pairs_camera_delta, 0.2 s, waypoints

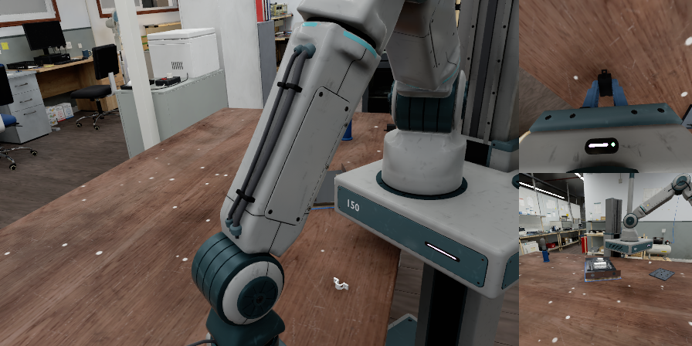R -4 299 461, 8 91 40, -55 -30 78, 23. Base. Camera 497, -7 -91 -40

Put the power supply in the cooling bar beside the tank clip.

position x=-1 y=-14 z=+0 rotation rx=+0.0 ry=-0.5 rz=-0.2 grip=-6 | base forward=+0 left=+0 turn_left=+0.0
